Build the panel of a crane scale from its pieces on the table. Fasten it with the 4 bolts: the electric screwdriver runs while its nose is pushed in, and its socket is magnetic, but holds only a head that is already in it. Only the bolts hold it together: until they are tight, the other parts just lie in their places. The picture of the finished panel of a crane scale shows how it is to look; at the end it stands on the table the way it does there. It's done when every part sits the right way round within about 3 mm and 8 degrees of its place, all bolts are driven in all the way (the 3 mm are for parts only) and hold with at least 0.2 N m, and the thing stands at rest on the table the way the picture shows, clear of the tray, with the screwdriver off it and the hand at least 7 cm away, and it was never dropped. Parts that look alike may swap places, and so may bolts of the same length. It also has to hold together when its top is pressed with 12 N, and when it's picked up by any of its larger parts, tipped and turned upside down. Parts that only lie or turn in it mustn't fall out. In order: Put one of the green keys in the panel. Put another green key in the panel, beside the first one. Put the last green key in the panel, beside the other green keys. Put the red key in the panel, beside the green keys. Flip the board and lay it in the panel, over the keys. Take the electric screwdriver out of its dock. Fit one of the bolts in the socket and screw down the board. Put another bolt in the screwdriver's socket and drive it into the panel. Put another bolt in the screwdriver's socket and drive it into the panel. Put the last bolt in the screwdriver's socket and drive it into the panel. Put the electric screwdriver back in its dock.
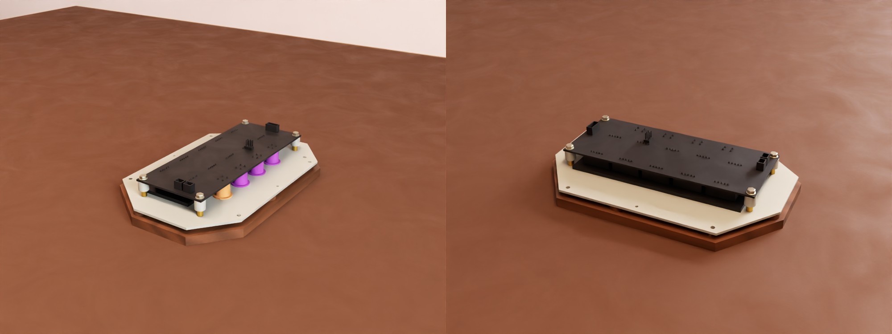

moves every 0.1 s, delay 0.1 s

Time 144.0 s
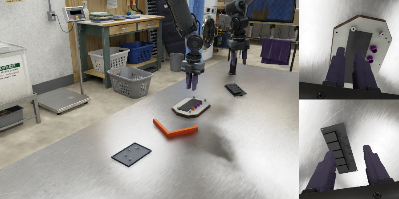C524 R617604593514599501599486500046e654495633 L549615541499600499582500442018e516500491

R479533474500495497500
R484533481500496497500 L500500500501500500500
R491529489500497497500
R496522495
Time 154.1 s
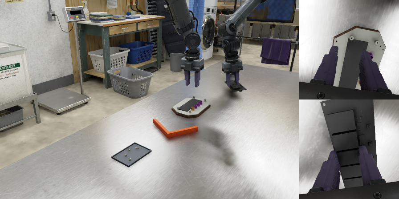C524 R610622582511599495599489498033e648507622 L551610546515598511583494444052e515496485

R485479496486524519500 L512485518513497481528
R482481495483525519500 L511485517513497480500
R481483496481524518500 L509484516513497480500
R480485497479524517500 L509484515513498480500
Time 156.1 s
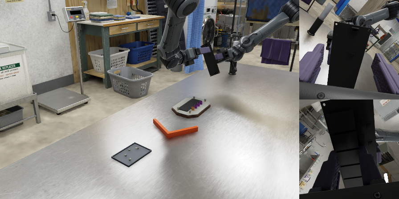C524 R574588578420500439552449431033e688531613 L565579574580499560552450431080e525513480

hold
hold
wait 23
L507500505500499500500
L516499512
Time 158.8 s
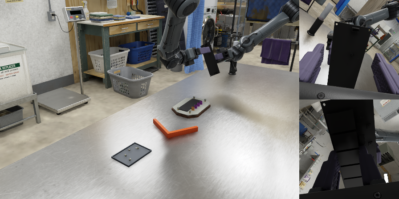C524 R574588578420500439552450431033e688531613 L566579575580499561552450431080e525514480

L520500514
L517501512
L511501507
hold
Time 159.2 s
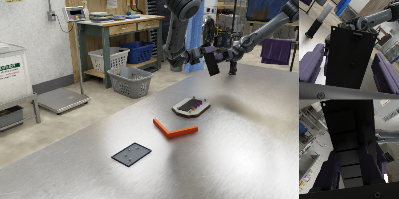C524 R574588578420501439552450431033e688531613 L574579580580499561552450431080e527516483

L500500500
L499500500500499500460
L500500500500499500460
L500500500500500500460
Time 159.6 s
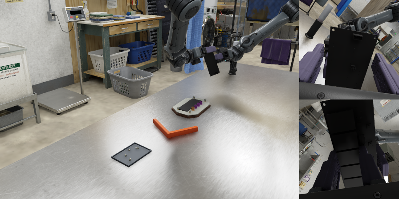C524 R574588578420500439552450431033e688531613 L574579580579499561553450431080e527516482

hold
hold
L500500500500500500490
L500500500500500500490
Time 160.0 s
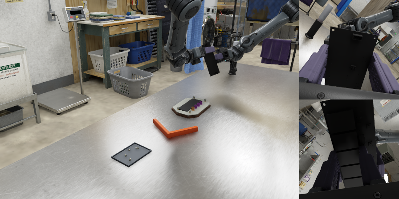C524 R574588578420501439552450431033e688531613 L574579581579499561553450431066e527516483

L500500500500500500490
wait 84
R500500500500500500514
R500500500500500500513
hold
hold
hold
hold
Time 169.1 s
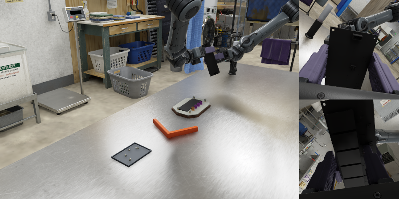C524 R574589578420501439552450431046e688531613 L574579581579499561552450431066e527516483

R501500501 L498500499
R509500506 L491501493499500502500
R519500513500500499500 L483504486497500505500
R523502518503500495500e519486517 L481507481494500511500
R522505520507500490500 L482511478491500516500
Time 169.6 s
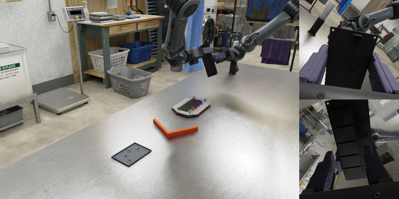C524 R579589582420502440551449431046e694528617 L569580576579506561556450433066e523511479

R519506521510500487500 L484513477490501518500
R518508521511499486500 L487515476490501519500
R517510522511499485500 L490517476490501519500
R516510522511500485500 L492517477489502519500
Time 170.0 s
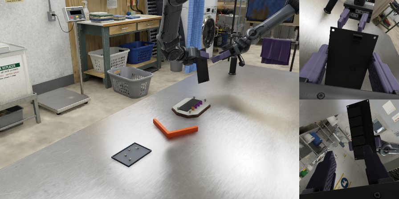C524 R588592591424527441542451423046e700519626 L562587566573537557568458440066e518500472

R516511522511500485500 L493517478489502519500
R516511522511500485500 L493517478489502519500
R515510522511500485500 L494517477489502518500
R515511522510499485500 L494517478489502518500
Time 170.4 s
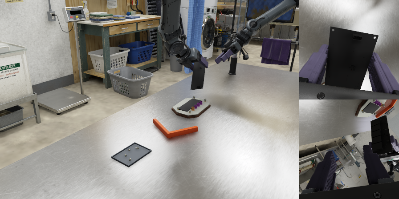C524 R595597602434556450529458414046e702511632 L559595554558568545578471444066e516494469

R514511523510499485500 L494518478489502519500
R514510524511500485500 L494519480489502519500
R515510523511500485500 L495520480488502518500
R516511524511500485500 L496521479488502518500
